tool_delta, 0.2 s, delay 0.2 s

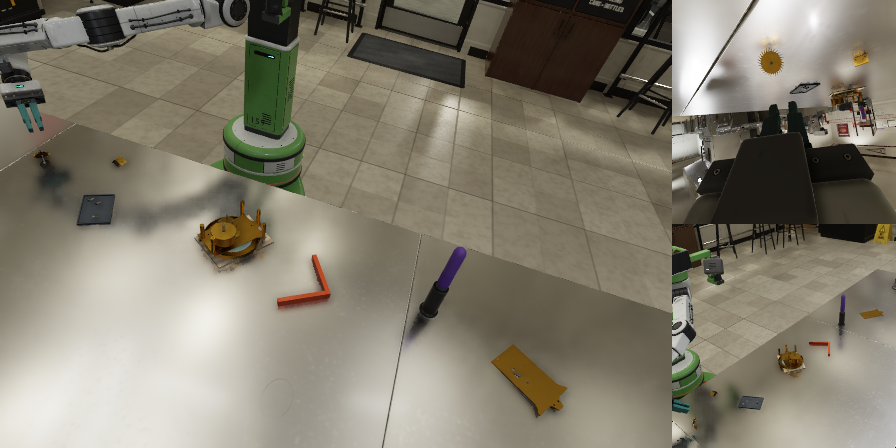R -730 744 1043, 47 59 -65, 81 0 59, 14. Base. Camera 846, 12 68 73, 99 -17 0

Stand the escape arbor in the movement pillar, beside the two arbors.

R500500500 B495475500
